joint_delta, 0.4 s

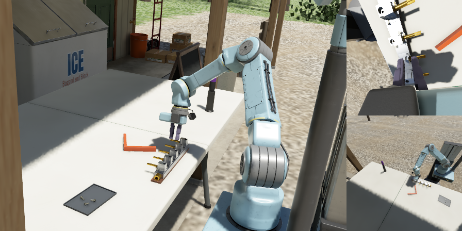R joints 73 48 45 101 -42 66 -123, 431 -310 91, -4 29 -96, 99 -8 -6, 14. Torso joints 457. Base. Camera -12 1024 720, 31 -88 -36, -93 -36 9

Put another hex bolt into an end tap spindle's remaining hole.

R348414446605472397749500 B500500500
